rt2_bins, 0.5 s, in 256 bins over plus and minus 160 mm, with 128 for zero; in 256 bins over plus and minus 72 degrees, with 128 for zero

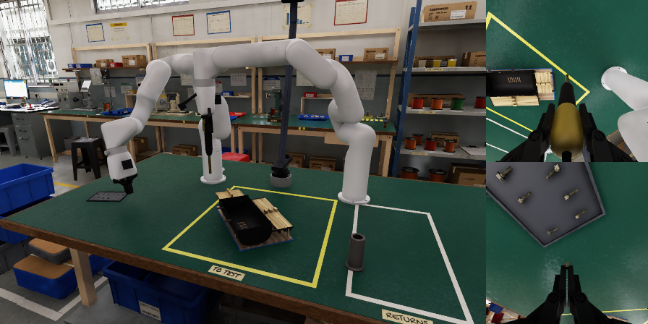R 398 -551 57, 7 25 -97, -97 25 -1, 2. L 279 -222 318, -1 0 -100, -77 -64 0, 35. Camera 1280 342 530, -88 -37 -30, -38 92 -2

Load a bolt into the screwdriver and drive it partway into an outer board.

0 118 155 130 128 128 201 255 128 128 128 128 128 128 255
